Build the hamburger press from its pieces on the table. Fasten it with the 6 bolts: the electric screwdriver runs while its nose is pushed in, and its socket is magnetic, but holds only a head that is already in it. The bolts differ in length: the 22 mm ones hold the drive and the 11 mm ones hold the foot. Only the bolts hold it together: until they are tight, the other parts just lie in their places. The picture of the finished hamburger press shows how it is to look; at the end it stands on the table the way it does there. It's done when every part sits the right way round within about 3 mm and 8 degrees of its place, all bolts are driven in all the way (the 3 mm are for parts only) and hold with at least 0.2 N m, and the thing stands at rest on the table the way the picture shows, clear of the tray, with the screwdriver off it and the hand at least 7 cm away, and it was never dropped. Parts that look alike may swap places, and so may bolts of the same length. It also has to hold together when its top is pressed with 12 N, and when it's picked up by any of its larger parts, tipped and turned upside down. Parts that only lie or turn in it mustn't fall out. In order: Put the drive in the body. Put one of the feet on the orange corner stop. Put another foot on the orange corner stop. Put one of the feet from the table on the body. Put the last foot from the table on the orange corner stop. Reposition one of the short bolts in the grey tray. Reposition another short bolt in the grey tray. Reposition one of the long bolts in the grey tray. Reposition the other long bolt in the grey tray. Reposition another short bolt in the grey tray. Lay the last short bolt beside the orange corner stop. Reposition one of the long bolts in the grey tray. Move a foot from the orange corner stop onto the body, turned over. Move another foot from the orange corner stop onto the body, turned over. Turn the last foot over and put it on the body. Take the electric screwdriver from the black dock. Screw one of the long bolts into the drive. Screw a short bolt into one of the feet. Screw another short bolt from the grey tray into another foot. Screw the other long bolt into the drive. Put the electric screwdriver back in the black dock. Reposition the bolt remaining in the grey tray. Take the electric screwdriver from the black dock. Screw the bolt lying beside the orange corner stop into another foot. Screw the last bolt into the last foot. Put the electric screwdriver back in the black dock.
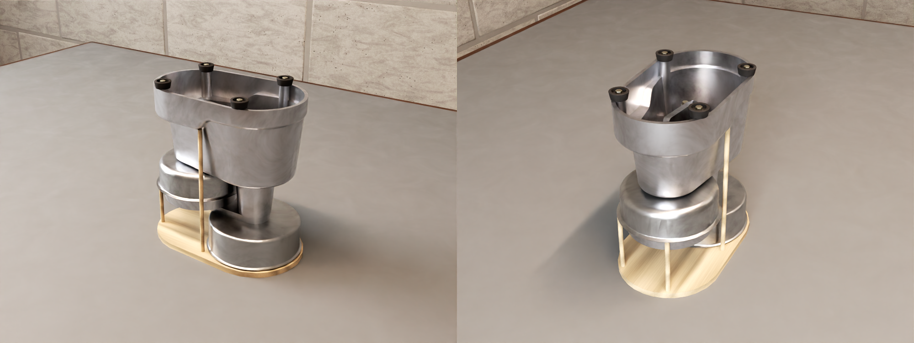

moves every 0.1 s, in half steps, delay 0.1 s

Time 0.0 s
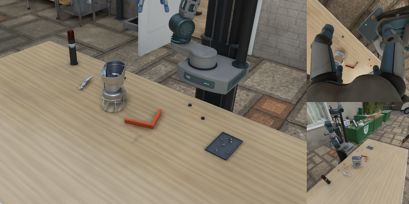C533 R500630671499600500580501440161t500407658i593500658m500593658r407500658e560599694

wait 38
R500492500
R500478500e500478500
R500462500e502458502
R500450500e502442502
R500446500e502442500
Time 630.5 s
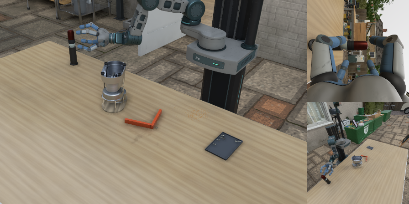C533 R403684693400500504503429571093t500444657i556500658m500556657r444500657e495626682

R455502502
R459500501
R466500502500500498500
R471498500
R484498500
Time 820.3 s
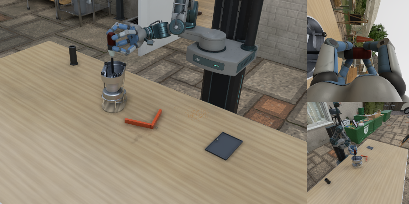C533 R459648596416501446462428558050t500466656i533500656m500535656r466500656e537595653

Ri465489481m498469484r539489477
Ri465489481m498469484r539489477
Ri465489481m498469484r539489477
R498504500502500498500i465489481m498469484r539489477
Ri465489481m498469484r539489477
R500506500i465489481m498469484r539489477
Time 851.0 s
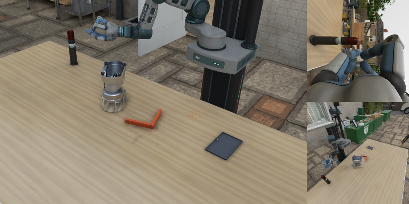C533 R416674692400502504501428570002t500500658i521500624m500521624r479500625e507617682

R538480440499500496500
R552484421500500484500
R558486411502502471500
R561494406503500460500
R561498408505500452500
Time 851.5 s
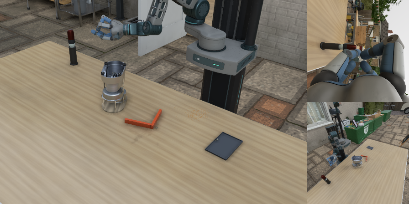C533 R427669675401512504494429570002t500500658i521500624m500521624r479500625e519605674

R562500410510498446500
R563502408511494442500
R563502406513490440500
R565502405515488439500
R567504407517482441500
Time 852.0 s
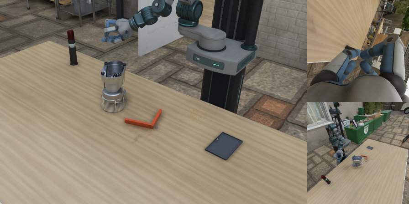C533 R443670652416555504459434563002t500500658i521500624m500521624r479500625e534584677

R567504409518478443500
R566506411517476447500
R565508409518472453500
R568508411517468459500
R569506417514466462500
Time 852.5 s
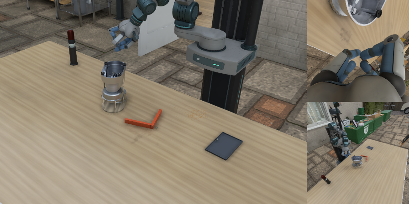C533 R462673629450587502422454542002t500500658i521500624m500521624r479500625e534581673

R572510418513464466500
R573514416512464471500
R573516414511462475500
R574514418507462478500
R572514422506462480500
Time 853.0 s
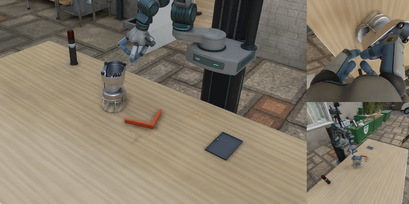C533 R481676606475597502403475508002t500500658i521500624m500521624r479500625e531583660

R574514421506464482500
R576516421505464487500e501518451
R579516423503464487500
R578516427502464489500
R575520423502466489500
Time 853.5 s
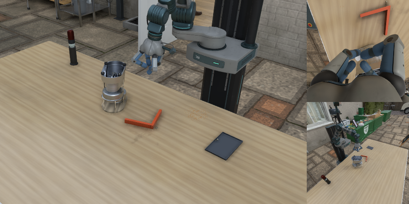C533 R502679586489599501404490475002t500500658i521500624m500521624r479500625e531586647

R577518423500468492500
R578516429500468492500
R580516428501470494500
R580520426499472494500
R582524428499472496500
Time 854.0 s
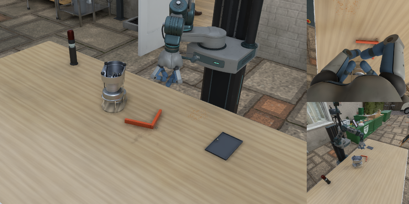C533 R522684566496600501415498447002t500500658i521500624m500521624r479500625e535591631

R582526430499474496500
R586528429500476498500e535534439
R585528431498478498500
R586530435498478498500
R583536434500482498500
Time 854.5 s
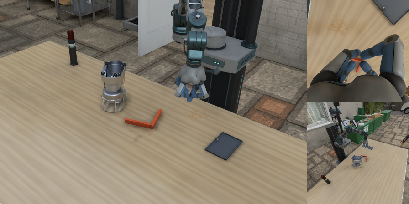C533 R544691547499600501430500429002t500500658i521500624m500521624r479500625e544599613

R582544436500484498500
R578548439498488498500
R568556448498494500500
R558564458498498500500
R539564473e527548467
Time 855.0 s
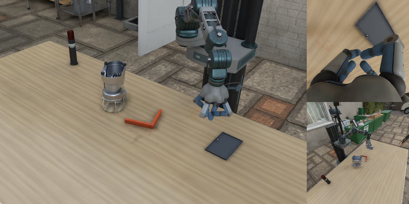C533 R565703531500600501439501421002t500500658i521500624m500521624r479500625e555610596

R521554485
R505542497
R502530498
R500526502
R502522502
